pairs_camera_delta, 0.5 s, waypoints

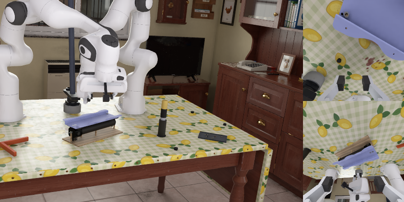R -215 -20 1642, -20 76 62, -96 -2 -28, 78. L -331 -4 1959, -9 96 26, -20 24 -95, 32. Camera 699, 9 -96 -27

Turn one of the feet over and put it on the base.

R: position x=+0 y=+0 z=+0 | L: position x=-28 y=+29 z=+67 rotation rx=-2.7 ry=+29.6 rz=+8.0
